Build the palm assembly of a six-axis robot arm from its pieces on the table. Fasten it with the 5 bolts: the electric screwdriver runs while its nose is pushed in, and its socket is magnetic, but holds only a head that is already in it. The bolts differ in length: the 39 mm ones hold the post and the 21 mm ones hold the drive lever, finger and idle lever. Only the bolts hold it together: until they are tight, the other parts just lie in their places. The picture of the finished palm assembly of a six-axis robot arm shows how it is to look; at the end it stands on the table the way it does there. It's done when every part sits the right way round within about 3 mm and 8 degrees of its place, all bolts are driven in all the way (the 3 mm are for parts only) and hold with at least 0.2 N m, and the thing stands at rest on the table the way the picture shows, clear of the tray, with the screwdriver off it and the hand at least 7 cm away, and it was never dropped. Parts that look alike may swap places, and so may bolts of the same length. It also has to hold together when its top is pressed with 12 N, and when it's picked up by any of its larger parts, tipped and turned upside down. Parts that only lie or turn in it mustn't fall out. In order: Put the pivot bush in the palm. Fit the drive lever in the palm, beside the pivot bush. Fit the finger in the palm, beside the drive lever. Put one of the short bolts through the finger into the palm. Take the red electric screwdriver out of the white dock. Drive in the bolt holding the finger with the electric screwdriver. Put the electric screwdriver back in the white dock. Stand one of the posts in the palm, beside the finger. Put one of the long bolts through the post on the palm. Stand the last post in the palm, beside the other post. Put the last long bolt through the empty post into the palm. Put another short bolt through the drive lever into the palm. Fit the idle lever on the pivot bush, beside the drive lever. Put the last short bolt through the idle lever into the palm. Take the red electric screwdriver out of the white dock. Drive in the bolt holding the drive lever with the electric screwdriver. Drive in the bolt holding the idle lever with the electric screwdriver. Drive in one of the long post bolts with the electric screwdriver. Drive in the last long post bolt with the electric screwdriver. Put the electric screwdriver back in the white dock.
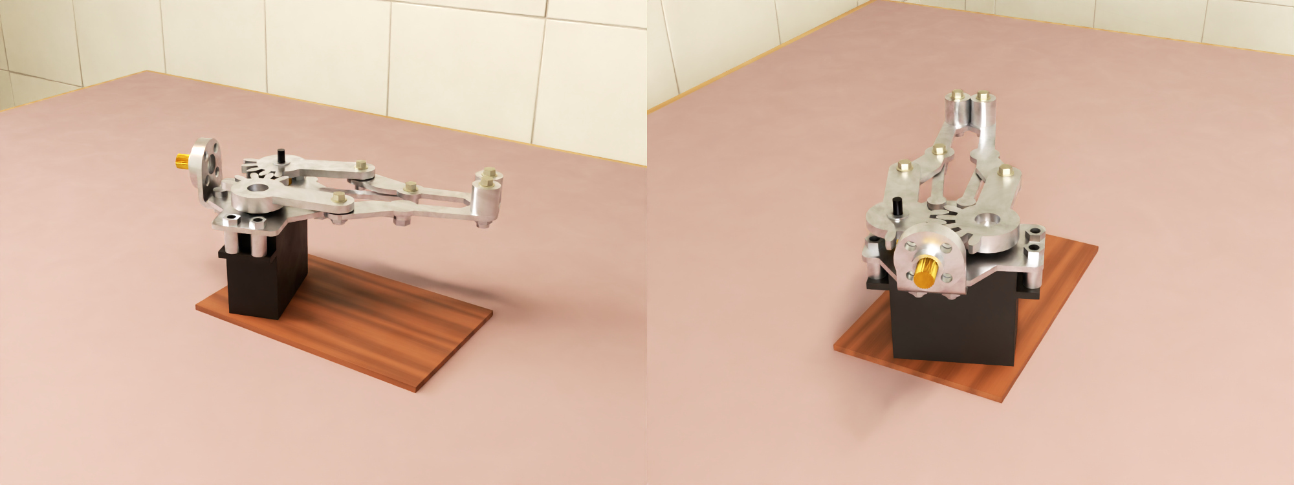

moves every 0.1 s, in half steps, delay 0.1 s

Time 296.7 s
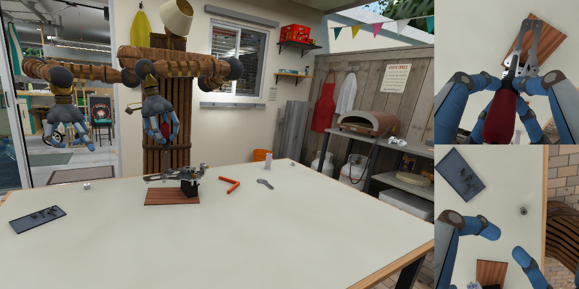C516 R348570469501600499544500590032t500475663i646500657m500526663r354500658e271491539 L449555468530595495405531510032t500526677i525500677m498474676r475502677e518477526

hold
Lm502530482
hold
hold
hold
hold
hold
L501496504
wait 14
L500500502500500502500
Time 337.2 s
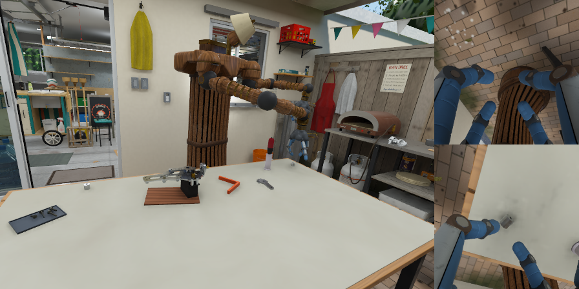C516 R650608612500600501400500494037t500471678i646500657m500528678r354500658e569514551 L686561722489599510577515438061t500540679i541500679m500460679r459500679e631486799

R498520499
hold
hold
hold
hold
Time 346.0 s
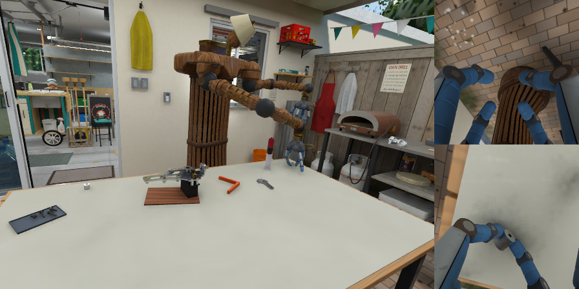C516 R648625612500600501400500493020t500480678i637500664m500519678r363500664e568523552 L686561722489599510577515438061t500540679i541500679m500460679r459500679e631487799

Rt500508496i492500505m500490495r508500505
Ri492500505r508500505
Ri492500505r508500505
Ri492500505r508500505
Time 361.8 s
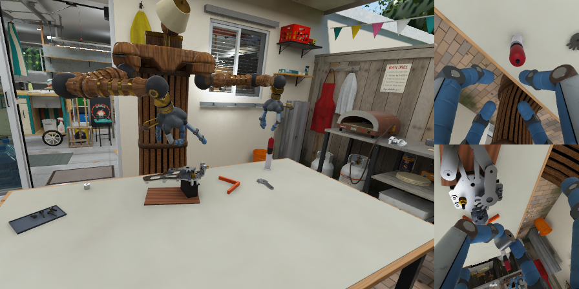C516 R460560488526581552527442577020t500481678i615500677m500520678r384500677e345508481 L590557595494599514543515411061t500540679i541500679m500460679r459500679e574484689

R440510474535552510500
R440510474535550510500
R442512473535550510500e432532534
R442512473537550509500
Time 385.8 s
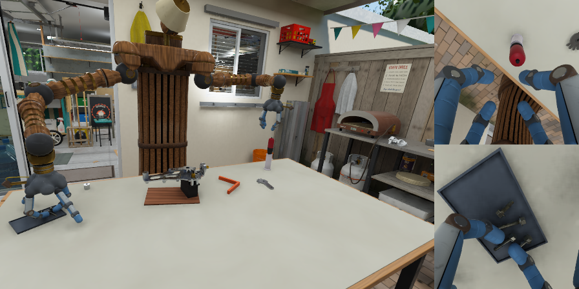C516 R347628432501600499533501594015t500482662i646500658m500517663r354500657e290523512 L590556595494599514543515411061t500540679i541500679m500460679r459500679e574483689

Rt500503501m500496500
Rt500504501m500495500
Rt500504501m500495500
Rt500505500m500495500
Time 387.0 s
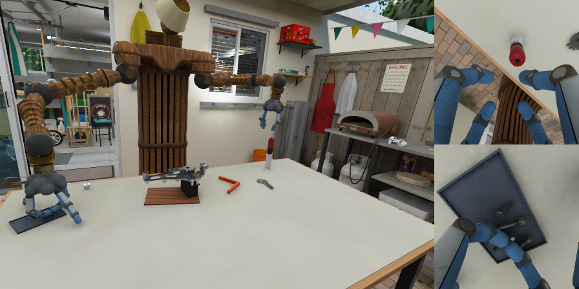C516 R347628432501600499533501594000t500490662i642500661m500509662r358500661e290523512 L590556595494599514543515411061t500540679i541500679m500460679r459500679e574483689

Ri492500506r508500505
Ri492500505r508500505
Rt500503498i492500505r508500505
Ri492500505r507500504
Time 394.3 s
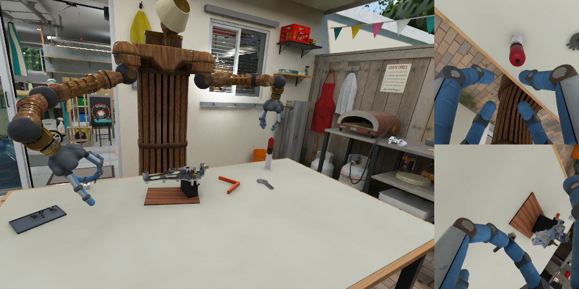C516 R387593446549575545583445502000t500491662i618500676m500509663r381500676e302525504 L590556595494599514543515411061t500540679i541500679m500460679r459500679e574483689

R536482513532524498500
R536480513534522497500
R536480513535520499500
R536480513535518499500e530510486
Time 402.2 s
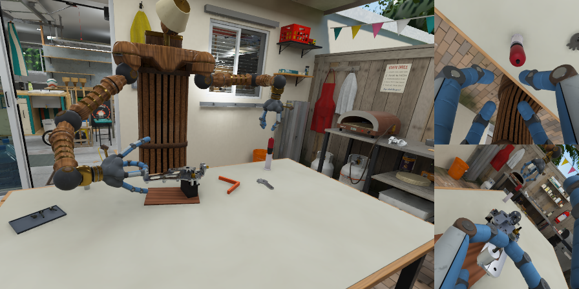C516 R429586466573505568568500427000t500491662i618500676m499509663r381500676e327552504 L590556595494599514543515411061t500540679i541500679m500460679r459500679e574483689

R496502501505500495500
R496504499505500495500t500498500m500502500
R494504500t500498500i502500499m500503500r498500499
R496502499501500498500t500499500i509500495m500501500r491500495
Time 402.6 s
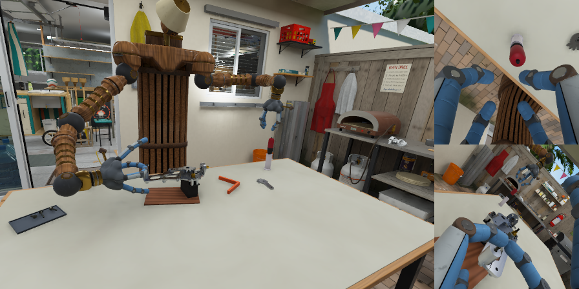C516 R428587466573499568568500427001t500490662i618500676m499510663r381500676e329554505 L590556595494599514543515411061t500540679i541500679m500460679r459500679e574483689

R495500497t500494500i516500491m500506500r484500490
R496500499t500491500i519500488m500509500r482500489
R494498500i516500489r483500489
R494494500i511500491r489500491
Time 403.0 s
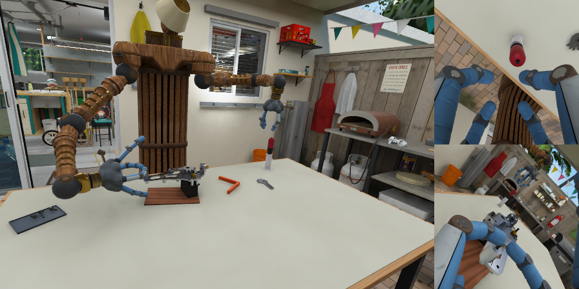C516 R428587465573498568568500427012t500484662i633500668m499515662r367500667e330554505 L590556595494599514543515411061t500540679i541500679m500460679r459500679e574483689

R494488500i507500494r494500495
R496480499r496500496
R494474500i503500498e497502503
R490470501
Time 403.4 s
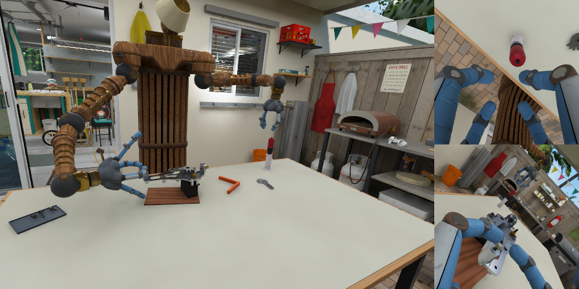C516 R427585465573498568568500427021t500480662i644500659m499520662r357500661e329554505 L590556595494599514543515411061t500540679i541500679m500460679r459500679e574483689

R487472505r495500496
R483474506
R487480507r496500497
R491484504
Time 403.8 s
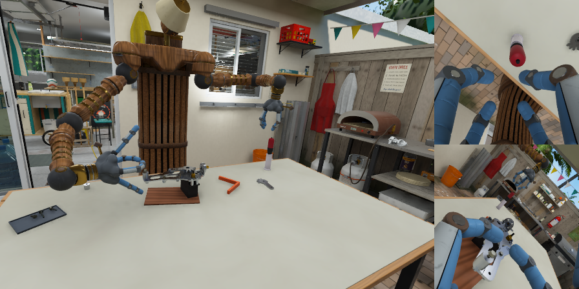C516 R425579465573498568568500427021t500480662i646500657m499520663r355500658e325554506 L590556595494599514543515411061t500540679i541500679m500460679r459500679e574483689

hold
Rr501500501
hold
hold
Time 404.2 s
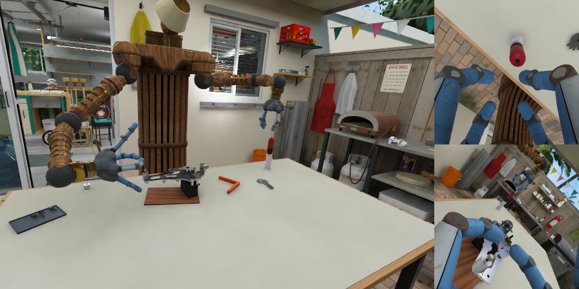C516 R424577466573498568568500427021t500480662i646500657m499520662r354500658e324554507 L590556595494599514543515411061t500540679i541500679m500460679r459500679e574483689

R497498503
hold
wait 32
Rt500498502m501503502
Rt500482512m501518512
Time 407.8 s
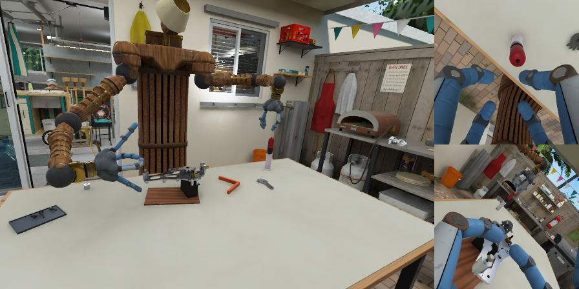C516 R424577466573498568568500427021t500480662i646500657m499520662r354500658e324554507 L590556595494599514543515411061t500540679i541500679m500460679r459500679e574483689

Rt500451521m500549521
Rt500435516m500573515
Rt500437503m500569503
Rt500458495m500544495
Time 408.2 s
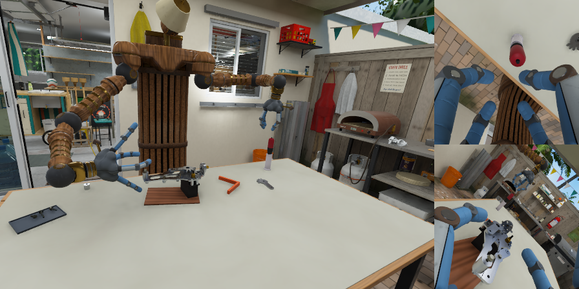C516 R424577466573498568568500427113t500433683i646500657m500566684r354500658e324554507 L590556595494599514543515411061t500540679i541500679m500460679r459500679e574483689

Rt500478496
Rt500492498
hold
Rt500499500
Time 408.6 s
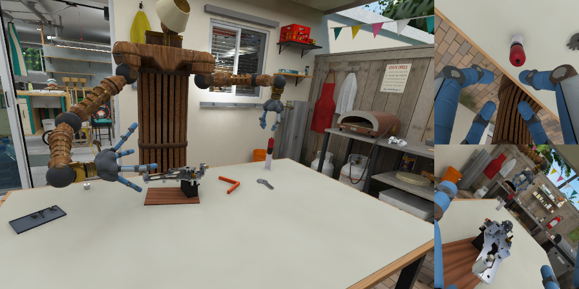C516 R424577466573498568568500427195t500390679i646500657m500609679r354500658e324554507 L590556595494599514543515411061t500540679i541500679m500460679r459500679e574483689

Rt500499500
hold
Rt500501500
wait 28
R493496504
R481492513
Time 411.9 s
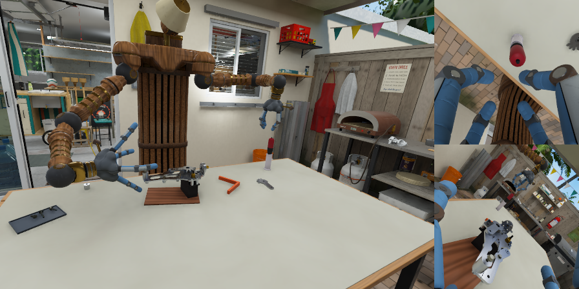C516 R424577466573498568568500427195t500390679i646500657m500609679r354500658e324554507 L590556595494599514543515411061t500540679i541500679m500460679r459500679e574483689

R472476519
R474446519
R483422513t500505500m500495500e464480505
R489408507t500510500m500490500
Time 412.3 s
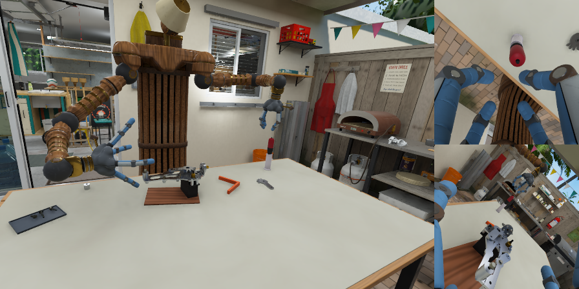C516 R420571469573498568568500427195t500390679i646500657m500609679r354500658e317554511 L590556595494599514543515411061t500540679i541500679m500460679r459500679e574483689

R481424505496500501500t500512500m500488500
R449478511481500505500t500509500m500489500e457474511
R422526518465498507500t500506500m500489500
R414546520453496510500t500505500m500489500e441476527
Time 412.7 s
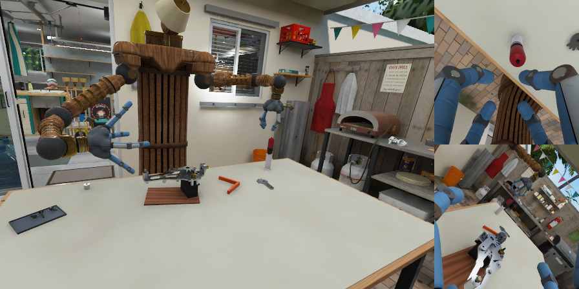C516 R414558471573505568568497427173t500404679i646500657m500596679r354500658e308548512 L590557595494599514543515411061t500540679i541500679m500460679r459500679e574483689

R419550521446492514500t500505500m500489500
R423550522442488517500t500507500m500489500
R429548520441486519500t500508500m500489500e445466528
R433546519441482521500t500508500m500488500
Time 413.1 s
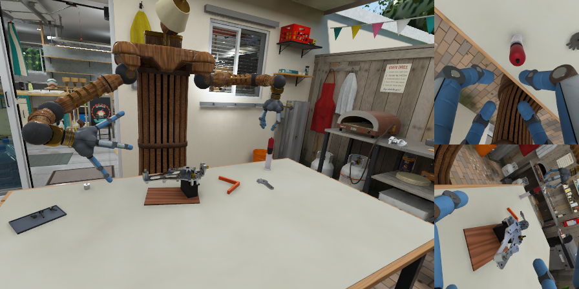C516 R396570475568537563573475436152t500411679i646500658m500583679r354500658e294544520 L590556595494599514543515411061t500540679i541500679m500460679r459500679e574483689

R435542519444480522500t500508500m500488500
R437542518446478522500t500508500m500488500e454466532
R437542518448476523500t500508500m500488500
R437544518451474525500t500508500m500488500
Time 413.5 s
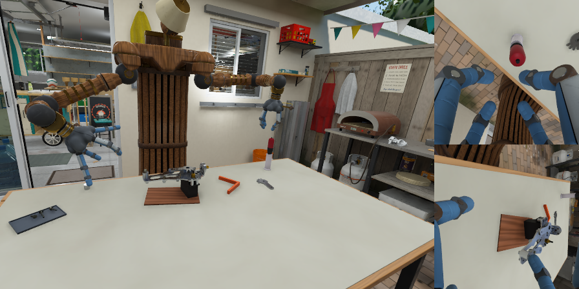C516 R381582478552571548585464461127t500421679i646500658m500568679r354500658e282537528 L590556595494599514543515411061t500540679i541500679m500460679r459500679e574483689

R435546521451472527500t500508500m500488500
R433548521454470530500t500511500m500488500e460466537
R431548522456470532500t500512500m500487500
R429550522460470531500t500512500m500487500
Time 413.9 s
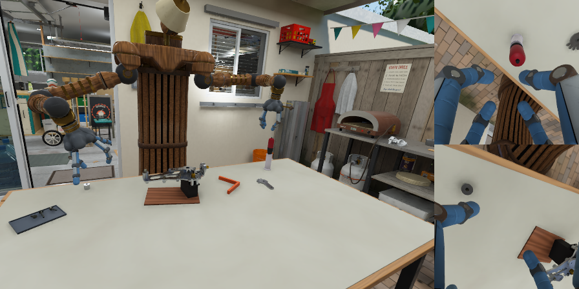C516 R366593481528593525596473494102t500432679i646500658m500554679r354500658e273531538 L590556595494599514543515411061t500540679i541500679m500460679r459500679e574483688

R431552522466472529500t500513500m500487500
R440552517475478525500t500513500m500487500
R456548513484484518500t500513500m500493500
R475542508490492511500t500513500m500494500
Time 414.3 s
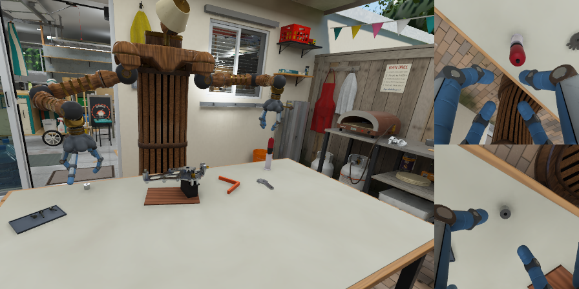C516 R352604484507600504598493517074t500447679i646500658m500540679r354500658e267527547 L590556595494599514543515411061t500540679i541500679m500460679r459500679e574483688

R488532503t500513500m500496500
R494516501t500504499m500497499
Rt500504498i498500502m500492497r502500501
Rt500505497i493500506m500490496r506500505
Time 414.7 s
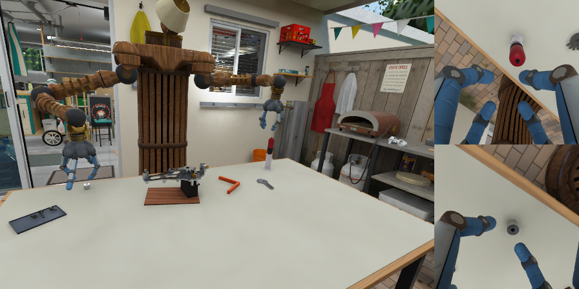C516 R347612485500600499598500522049t500464679i646500658m500532679r354500658e266528550 L590556595494599514543515411061t500540679i541500679m500460679r459500679e574483688

Rt500505498i490500508r508500506
Ri491500507r508500506
Ri492500506r508500506
Ri492500506r508500505
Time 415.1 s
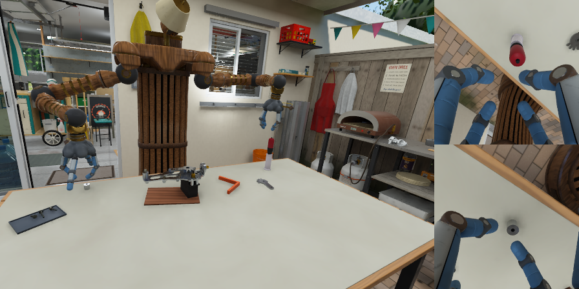C516 R347612485500600499598500522035t500468676i637500665m500523676r362500664e266528550 L590556595494599514543515411061t500540679i541500679m500460679r459500679e574483688

Ri492500505r508500505
Rr508500505
Ri497500502r508500505
Ri495500503r508500505
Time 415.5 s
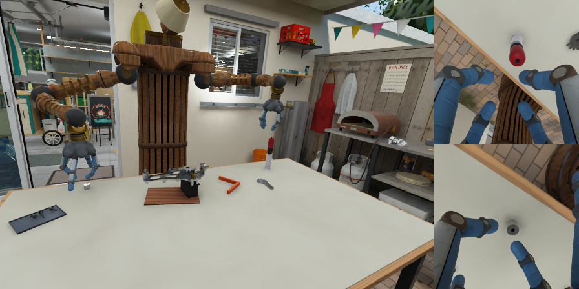C516 R347612485500600499598500522035t500468676i627500671m500523675r372500670e266528550 L590556595494599514543515411061t500540679i541500679m500460679r459500679e574483688

Rr507500504
Ri498500501
Ri499500500r503500501
Ri499500500
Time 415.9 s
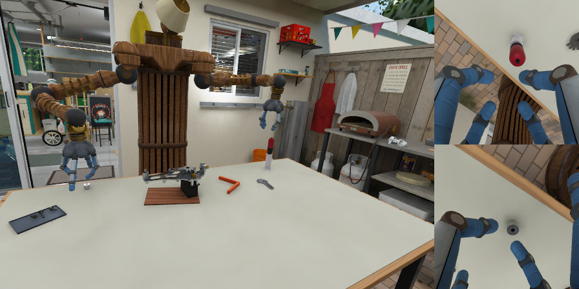C516 R347612485500600499598500522035t500468676i623500674m500523675r381500676e266528550 L590556595494599514543515411061t500540679i541500679m500460679r459500679e574483688

Rm500501500r500500499
Rt500497501i508500496m500506501r490500495
Rt500493502i516500489m500514503r483500490
Rt500491502i516500489m500517503r479500487
Ri512500491r482500487
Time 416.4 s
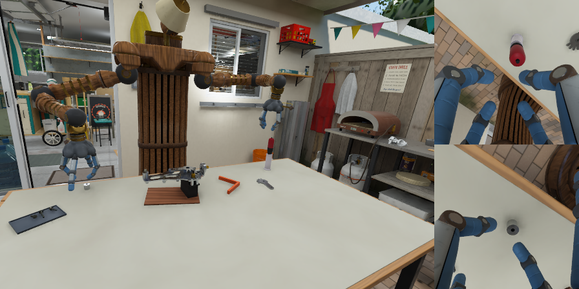C516 R347612485500600499598500522048t500464678i633500668m500531677r370500669e266528550 L590556595494599514543515411061t500540679i541500679m500460679r459500679e574483688

Ri510500492m500507501r488500491
Rr494500495
hold
hold
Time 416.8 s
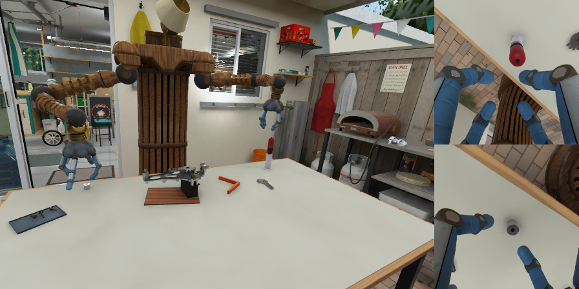C516 R347612485500600499598500522062t500459679i645500659m500541679r354500658e266528550 L590556595494599514543515411061t500540679i541500679m500460679r459500679e574483688

Rr498500498
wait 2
Rt500503500m500496500r498500498
Rt500509500m500491500
Rt500503499m500494498
Rt500512495i495500504m500482492r501500501
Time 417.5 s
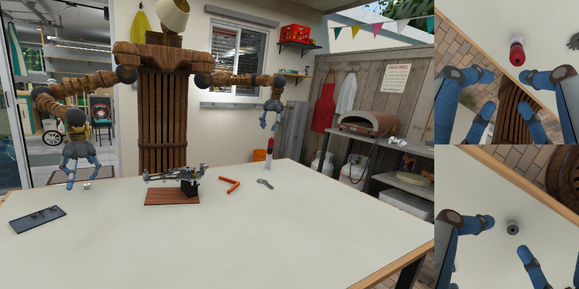C516 R347612485500600499598500522059t500461679i646500658m500539679r356500660e266528550 L590556595494599514543515411061t500540679i541500679m500460679r459500679e574483688

Rt500520490i493500506m500471485r504500503
Rt500524489i492500506m500468483r508500506
Rt500515493i492500506m500480489r508500506
Rt500506498i492500506m500492497r508500506
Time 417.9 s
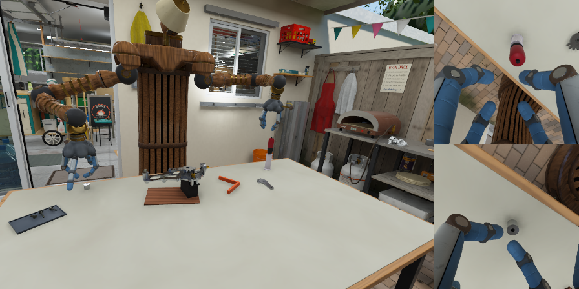C516 R347612485500600499598500522006t500483669i639500663m500510666r361500664e266528550 L590556595494599514543515411061t500540679i541500679m500460679r459500679e574483688

Rt500482511i509500493m500527517r490500492
Rm500527516
Rm500523512r490500492
Rt500495502r496500496
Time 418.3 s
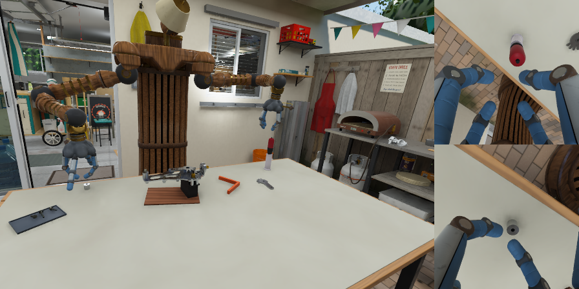C516 R347612485500600499598500522028t500474677i642500661m500522676r358500661e266528550 L590556595494599514543515411061t500540679i541500679m500460679r459500679e574483688

Rt500497502
Rt500500499i501500499r499500499
Rt500499500
hold
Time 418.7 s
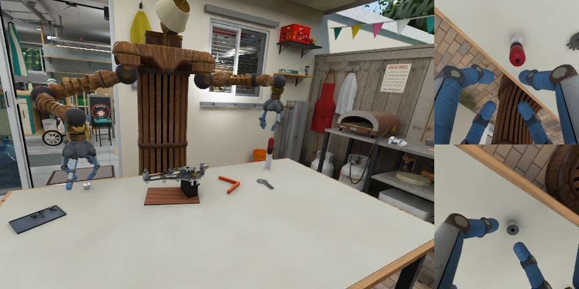C516 R347612485500600499598500522041t500469679i646500658m500530679r354500657e266528550 L590556595494599514543515411061t500540679i541500679m500460679r459500679e574483688

hold
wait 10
R503508503
R510522506
R514530507
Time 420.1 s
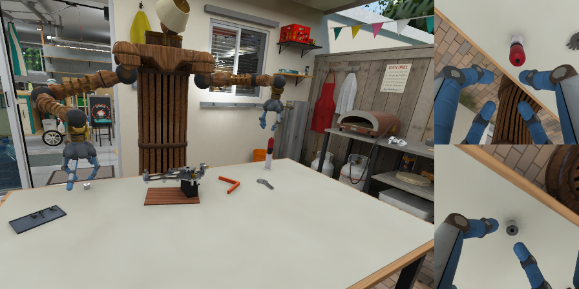C516 R348614486500600499598500522042t500469679i646500657m500530679r354500657e266529549 L590556595494599514543515411061t500540679i541500679m500460679r459500679e574483688

R512530507
R507526504
R505522503
R503518503
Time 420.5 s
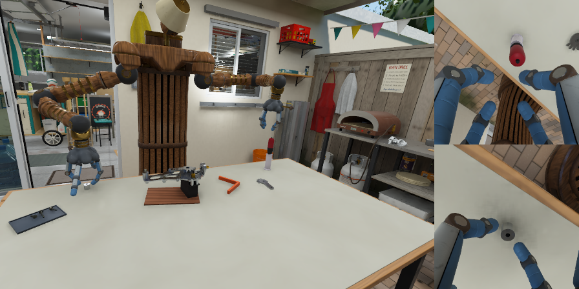C516 R351620487500600499598500522042t500469679i646500657m500530679r354500657e268533549 L590556595494599514543515411061t500540679i541500679m500460679r459500679e574483688

R500514502
R498510500
R499508502
R499504502
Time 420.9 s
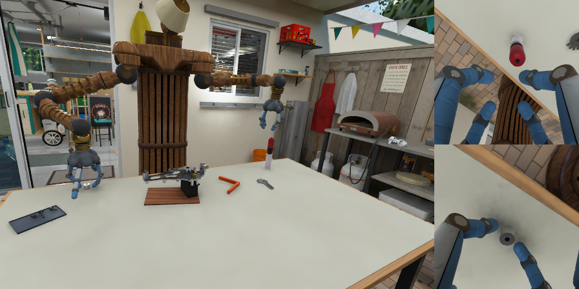C516 R351623487500600499598500522042t500469679i646500657m500530679r354500657e269535549 L590556595494599514543515411061t500540679i541500679m500460679r459500679e574483688

hold
Rt500504500m500496500
Rt500506500m500495500
Rt500506500m500494500
Rt500506500m500494500
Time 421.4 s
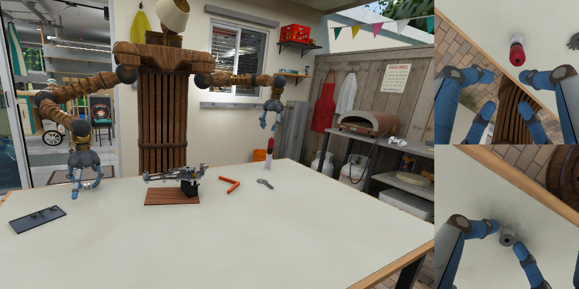C516 R351624487500600499598500522036t500472679i646500657m500528679r354500657e269535549 L590556595494599514543515411061t500540679i541500679m500460679r459500679e574483688

Rt500506500m500494500
Rt500506500m500494500
Rt500506499m500494499
Rt500502499m500498499
